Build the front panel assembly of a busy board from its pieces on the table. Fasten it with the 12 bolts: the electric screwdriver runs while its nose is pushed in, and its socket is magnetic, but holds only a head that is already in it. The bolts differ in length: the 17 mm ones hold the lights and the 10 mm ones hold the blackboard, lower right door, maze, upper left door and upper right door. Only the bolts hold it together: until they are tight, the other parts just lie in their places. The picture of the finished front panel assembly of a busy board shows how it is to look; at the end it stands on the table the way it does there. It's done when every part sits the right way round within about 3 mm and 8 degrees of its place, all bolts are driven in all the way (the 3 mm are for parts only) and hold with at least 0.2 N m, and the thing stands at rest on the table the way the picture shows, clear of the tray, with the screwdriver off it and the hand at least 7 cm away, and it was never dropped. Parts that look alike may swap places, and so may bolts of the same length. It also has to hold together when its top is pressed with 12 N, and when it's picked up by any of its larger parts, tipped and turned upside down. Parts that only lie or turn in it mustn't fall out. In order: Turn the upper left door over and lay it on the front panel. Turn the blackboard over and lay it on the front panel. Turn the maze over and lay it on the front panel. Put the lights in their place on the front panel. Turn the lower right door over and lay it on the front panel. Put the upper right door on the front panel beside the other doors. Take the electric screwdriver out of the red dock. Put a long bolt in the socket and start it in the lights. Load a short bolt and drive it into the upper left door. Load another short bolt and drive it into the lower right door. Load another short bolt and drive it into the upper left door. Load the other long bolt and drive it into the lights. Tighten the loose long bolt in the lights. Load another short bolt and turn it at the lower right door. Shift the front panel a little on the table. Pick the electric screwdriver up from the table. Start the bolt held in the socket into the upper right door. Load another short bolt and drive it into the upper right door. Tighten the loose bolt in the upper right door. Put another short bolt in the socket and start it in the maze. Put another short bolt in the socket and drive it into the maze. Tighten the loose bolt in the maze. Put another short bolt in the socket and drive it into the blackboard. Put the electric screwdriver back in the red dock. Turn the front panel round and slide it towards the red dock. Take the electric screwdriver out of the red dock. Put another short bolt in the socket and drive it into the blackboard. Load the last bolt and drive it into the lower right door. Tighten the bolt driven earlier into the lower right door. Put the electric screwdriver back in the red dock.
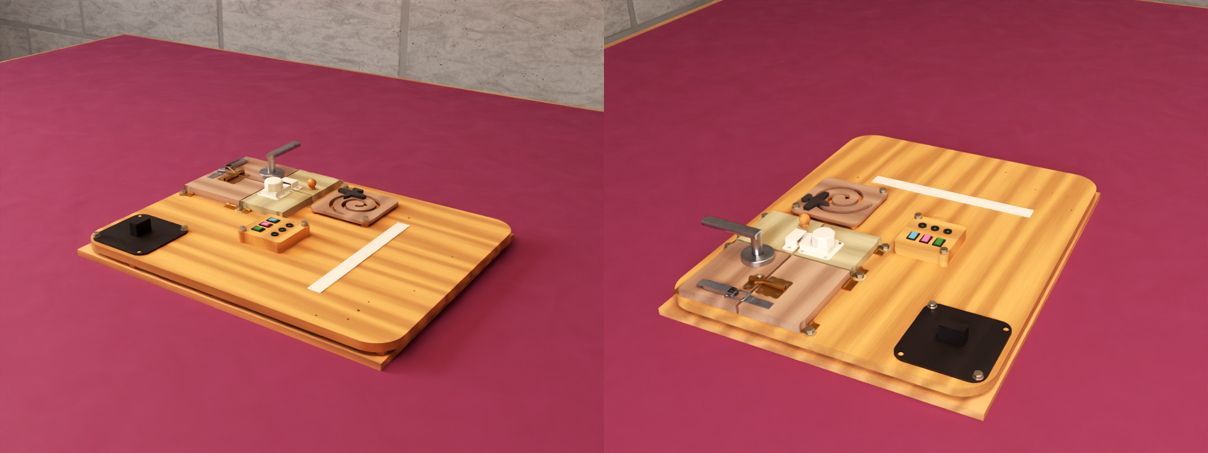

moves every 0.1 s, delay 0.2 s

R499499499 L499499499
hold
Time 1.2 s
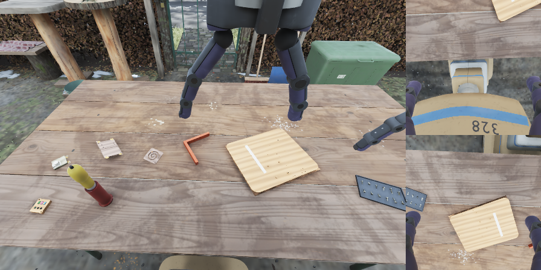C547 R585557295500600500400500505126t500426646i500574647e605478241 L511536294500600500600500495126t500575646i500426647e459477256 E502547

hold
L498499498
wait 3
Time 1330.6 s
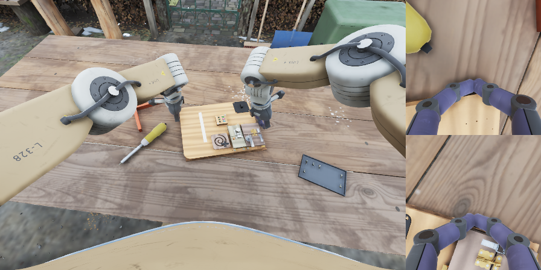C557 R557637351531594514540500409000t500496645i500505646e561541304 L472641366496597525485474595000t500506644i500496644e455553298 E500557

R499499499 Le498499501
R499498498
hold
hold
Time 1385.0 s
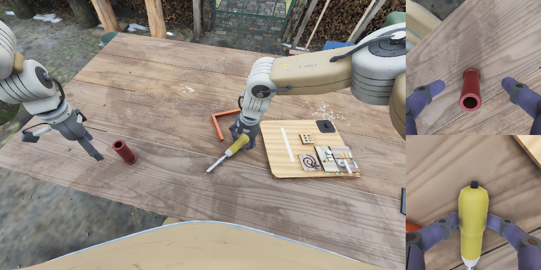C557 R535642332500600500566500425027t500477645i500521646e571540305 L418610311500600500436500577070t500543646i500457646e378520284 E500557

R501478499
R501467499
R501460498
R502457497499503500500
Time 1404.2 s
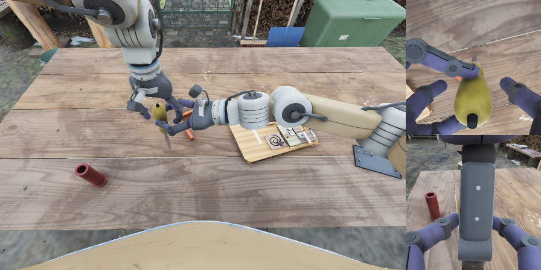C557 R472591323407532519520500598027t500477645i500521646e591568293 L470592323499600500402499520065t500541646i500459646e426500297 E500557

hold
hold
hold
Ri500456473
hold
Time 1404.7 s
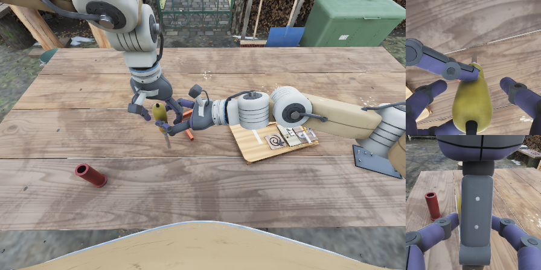C557 R472591323407532519520500598027t500477645i500521646e591568293 L470594323499600500402499520065t500541646i500459646e426501297 E500557

hold
hold
hold
hold
hold
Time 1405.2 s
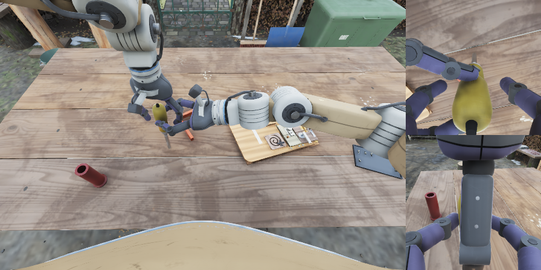C557 R472591323407532519520500598027t500477645i500521646e591568293 L470594323499600500402499520065t500541646i500459646e426501297 E500557

hold
hold
hold
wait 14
L500500498
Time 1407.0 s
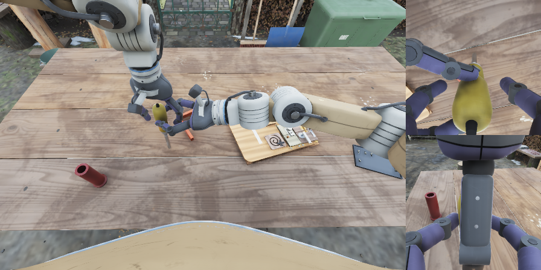C557 R472591323407532519520500598027t500477645i500521646e591568293 L470594323499600500402499520065t500541646i500459646e426501297 E500557

L500502498
L500504498499500501500
L500504499
L500504499499500501500
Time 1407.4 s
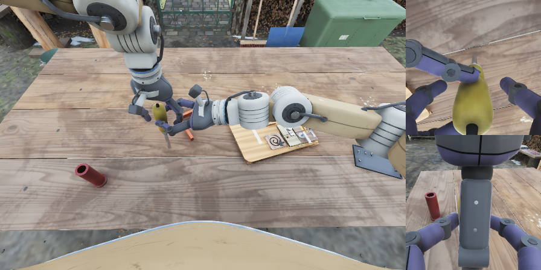C557 R472591323407532519520500598027t500477645i500521646e591568293 L470594323499600500402499520065t500541646i500459646e426501298 E500557

L500505498499500501500
L500505498
L499504498
L499504498
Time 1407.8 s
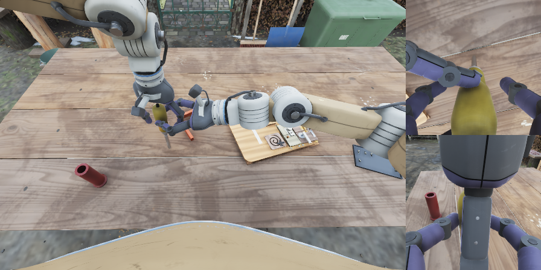C557 R472591323407532519520500598027t500477645i500521646e591568293 L470597323497600498402498520065t500541646i500459646e428503298 E500557

L500504498499500500500
L500502499
L500500499
hold
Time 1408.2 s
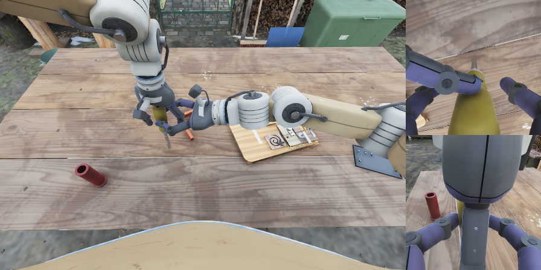C557 R472591323407532519520500598027t500477645i500521646e591568293 L470599323497600497402498520065t500541646i500459646e428505299 E500557

hold
hold
hold
hold
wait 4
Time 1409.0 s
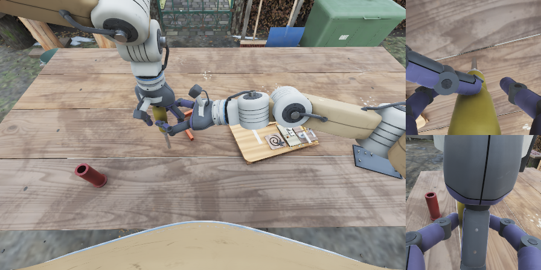C557 R472591323407532519520500598027t500477645i500521646e591568293 L470599323497600497402498520065t500541646i500459646e429505299 E500557

hold
hold
hold
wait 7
Lt500498500i500503500
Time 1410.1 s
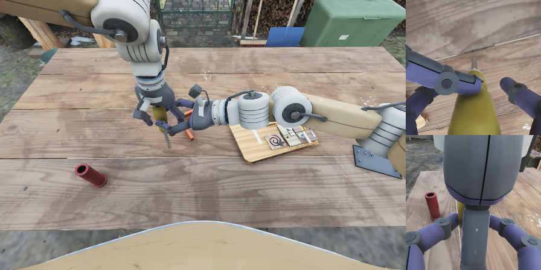C557 R472591323407532519520500598027t500477645i500521646e591568293 L470599323497600497402498520065t500541646i500459646e429505299 E500557

L499499498t500495500i500505500
hold
L499499499t500495500i500505500
Lt500495500i500505500
Lt500495500i500505500
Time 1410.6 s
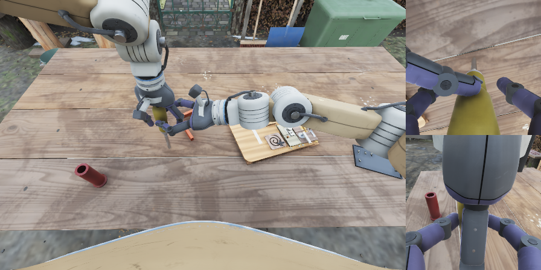C557 R472591323407532519520500598027t500477645i500521646e591568293 L470599323497600497402498520057t500537646i500463646e428505299 E500557

Lt500499500i500501500
Lt500491498i500513498
Lt500483496i500524494
Ri500456472 Lt500477493i500532489
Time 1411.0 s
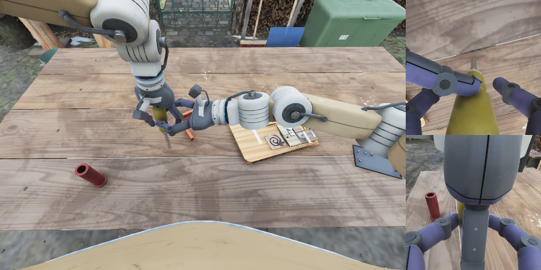C557 R472591323407532519520500598027t500477645i500521646e591568293 L469599323497600497402498520048t500532646i500468646e428505299 E500557

Lt500503502i500496502
L499500498t500507503i500491504
L499501498t500508503i500489504
Lt500504501i500494501
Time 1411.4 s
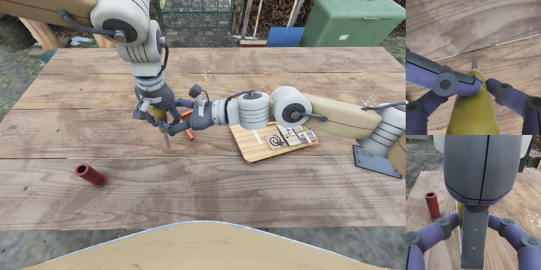C557 R472591323407532519520500598027t500477645i500521646e591568293 L469599323497600497402498520028t500523645i500479645e428505299 E500557

L500500499t500501500i500499500
L500500499t500499499
L500500499t500496499i500504499
Lt500494500i500506500
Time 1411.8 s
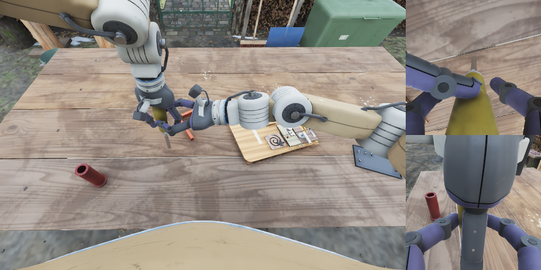C557 R472591323407532519520500598027t500477645i500521646e591568293 L469600323497600497402498520041t500529647i500472647e428505299 E500557

Li500506499
Lt500495500i500505500
Lt500495500i500505500
Lt500495500i500505500
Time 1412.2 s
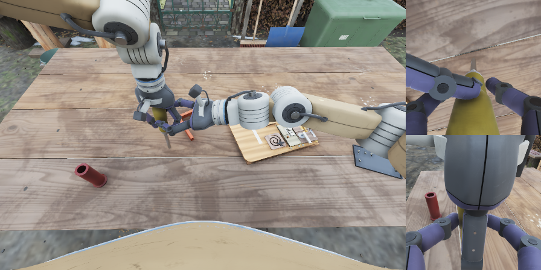C557 R472591323407532519520500598027t500477645i500521646e591568293 L469601323497600497402498520029t500523646i500477647e428506300 E500557

Lt500492497i500511496
L500500498t500481492i500528487
L500501498t500471484i500542475
Lt500470484i500543474
L499500499t500470484i500543474
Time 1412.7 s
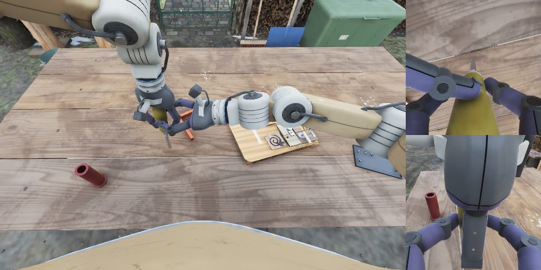C557 R472591323407532519520500598027t500477645i500521646e591568293 L469601323497600497402498520024t500520646i500479647e428506300 E500557

hold
L500500499
L500500498
hold
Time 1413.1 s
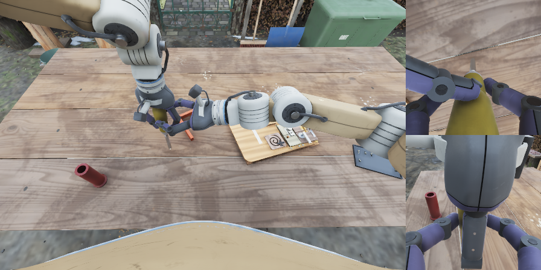C557 R472591323407532519520500598027t500477645i500521646e591568293 L469601323497600497402498520022t500519645i500480646e428506300 E500557

hold
hold
L500500499
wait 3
Le485556518
hold
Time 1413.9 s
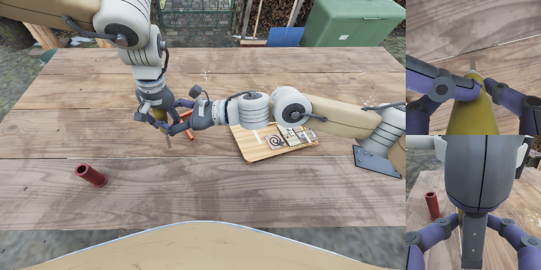C557 R472591323407532519520500598027t500477645i500521646e591568293 L469601323497600497402498520022t500519645i500480646e428506300 E500557

Li500542476
Li500542475
hold
hold
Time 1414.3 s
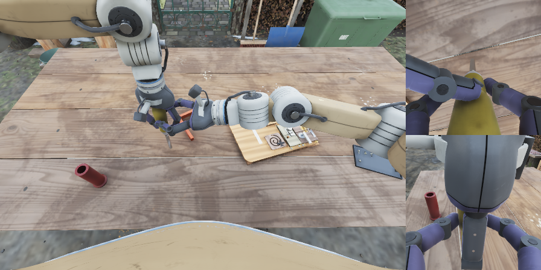C557 R472591323407532519520500598027t500477645i500520646e591568293 L469601323498600497402498520022t500519645i500481646e424520304 E500557

hold
hold
hold
L499500498
hold
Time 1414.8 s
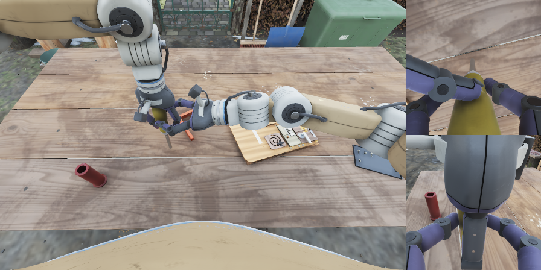C557 R472591323407532519520500598027t500477645i500520646e591568293 L469601323497600497402498520022t500519645i500481646e424520304 E500557

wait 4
R500498499t500518494i500473488
R501499499t500502500i500497500
Rt500498500i500502500
Rt500497500i500504500
Rt500495499i500506499
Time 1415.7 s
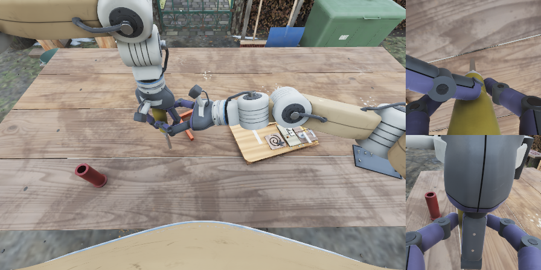C557 R472591323407531519520500598030t500475646i500522647e591568293 L469602323497600497402498520022t500519645i500481646e424520304 E500557

Rt500495500i500507500 Lt500470484
Rt500498500i500504500
hold
Rt500496500i500506500
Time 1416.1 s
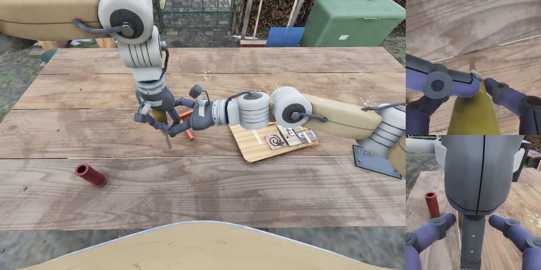C557 R472591323407531519520500598042t500470646i500528646e591568293 L469602323497600497402498520022t500519645i500481646e424520304 E500557

hold
hold
hold
Rt500496500i500505500
Rt500496500
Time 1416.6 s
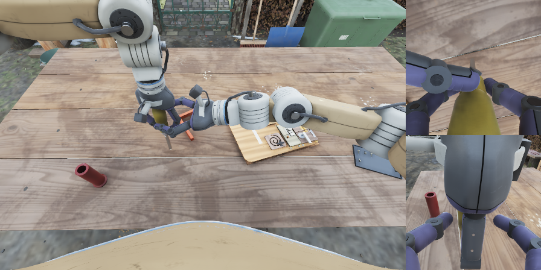C557 R472591323407531519520500598050t500466646i500533646e591568293 L469602323497600497402498520022t500519645i500481646e424520304 E500557

hold
hold
R501498498t500498500i500502500
R504497498
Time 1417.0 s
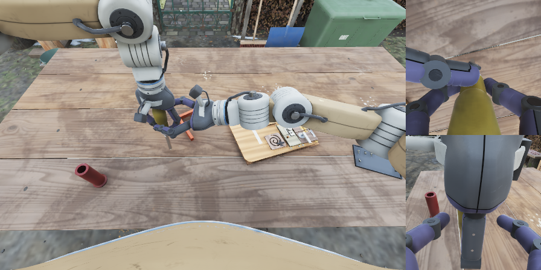C557 R472591323407531519520500598059t500462646i500538646e591568293 L469602323497600497402498520022t500519645i500481646e424520304 E500557

R508496497
R512495496
R515494495
R518493495
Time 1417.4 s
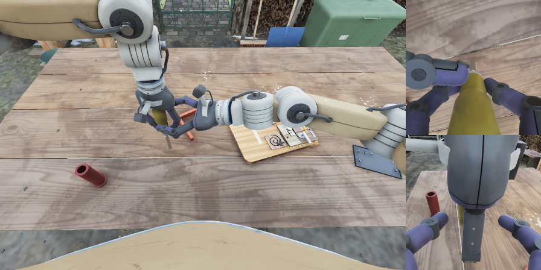C557 R474590322407531519520500598062t500461646i500539646e593568292 L469602323497600497402498520022t500519645i500481646e424520304 E500557

R519492495
R518492495
R518492495
R518492495
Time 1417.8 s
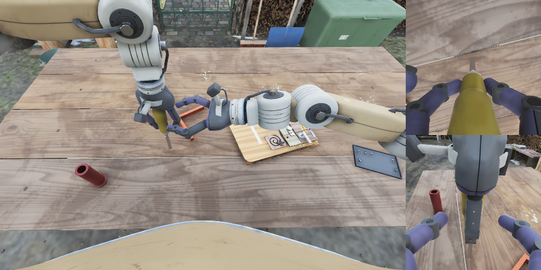C557 R482588321407531519520500598062t500460646i500539646e600566290 L469602323497600497402498520022t500519645i500481646e424520304 E500557

R520494495502499498500e517489494
R523497495506497496500
R527501495511493491500
R531505496517489486500
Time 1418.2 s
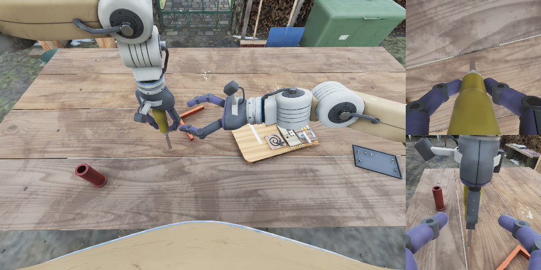C557 R490586319407532519520498598062t500460646i500539646e607563287 L469602323497600497402498520022t500519645i500481646e424520304 E500557

R536510496523485481500
R538514495526482478500
R540515496527479477500
R541516497527476477500e510473497
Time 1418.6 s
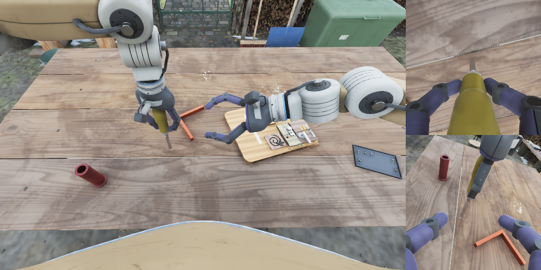C557 R506589317414548515498468595062t500460646i500539646e616555283 L469602323497600497402498520022t500519645i500481646e424520304 E500557

R541516497526475477500
R540516496524474477500
R540515496522471477500
R540515496520469478500
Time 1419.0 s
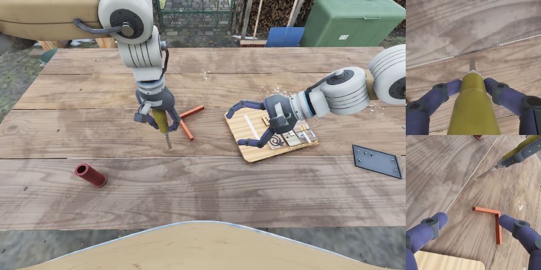C557 R524597316429569511454443568062t500460646i500539646e621544281 L469602323497600497402498520022t500519645i500481646e424520304 E500557

R540516496518468479500
R540516496517467479500
R540516496515466479500
R540516496513464479500e493487508
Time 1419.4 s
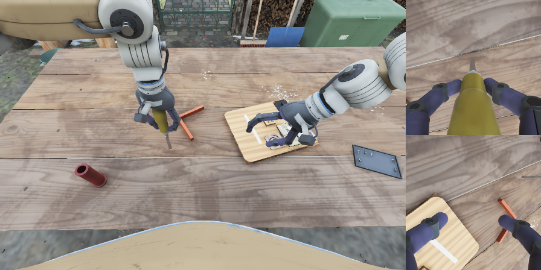C557 R540603315446584506420447528062t500460646i500539646e622538280 L469602323497600497402498520022t500519645i500481646e424520304 E500557

R539516497511464479500
R539517497508463480500e491489509
R538517497506464481500e490487510
R535513498504467482500e488484510
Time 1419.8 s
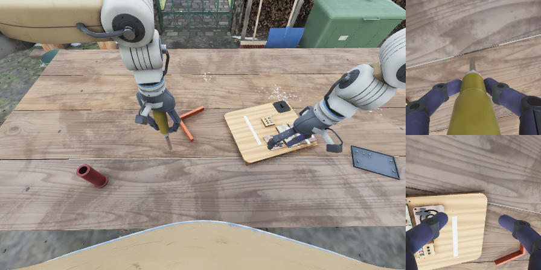C557 R560613313474597502409476466062t500460646i500539646e621534281 L469603323497600497402498520022t500519645i500481646e424521305 E500557

R529510498503472485500
R520509497501481489500
R512504499501488493500
hold
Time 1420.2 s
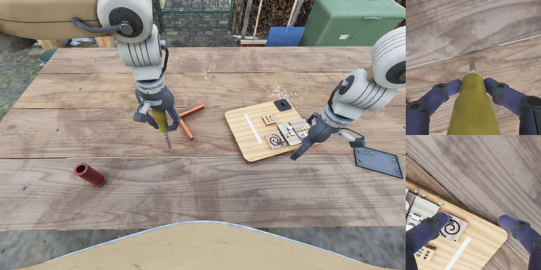C557 R573617312494600500428496431062t500460646i500539646e618527284 L469601323497600497402498520022t500519645i500481646e424520304 E500557

hold
hold
hold
hold
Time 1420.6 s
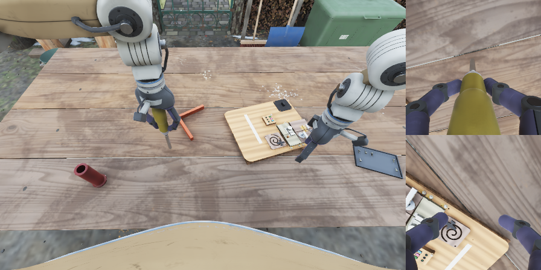C557 R577619312500600500436500423062t500460646i500539646e617527285 L469601323497600497402498520022t500519645i500481646e424520304 E500557

hold
hold
hold
hold
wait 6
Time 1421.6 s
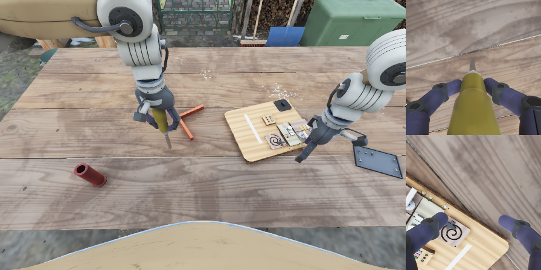C557 R577619312500600500436500423062t500460646i500539646e617527285 L469601323497600497402498520022t500519645i500481646e424520304 E500557

hold
hold
hold
hold
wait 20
